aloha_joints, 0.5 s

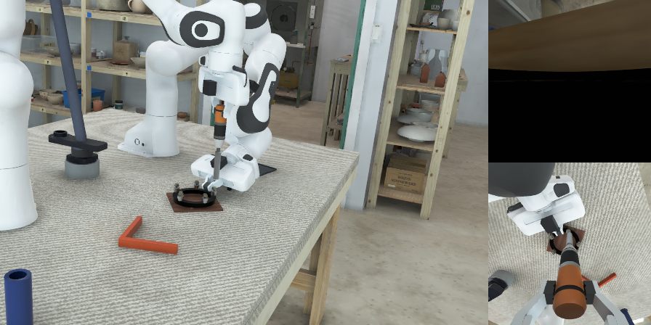R joints 57 2 -12 128 1 51 -11, 436 12 260, 0 0 -100, 82 -58 -1, 32. L joints -38 62 59 139 51 20 29, 404 35 36, -25 -88 -41, 96 -27 0, 0. Camera 952 -1217 528, -32 90 -29, 93 36 9
[-0.665, 1.075, 1.024, 2.418, 0.896, 0.344, 0.510, 0.00, 0.991, 0.030, -0.212, 2.229, 0.014, 0.883, -0.188, 0.40]

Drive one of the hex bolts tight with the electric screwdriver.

[-0.659, 1.082, 1.017, 2.415, 0.896, 0.336, 0.507, 0.00, 0.993, 0.049, -0.205, 2.247, 0.020, 0.846, -0.183, 0.02]
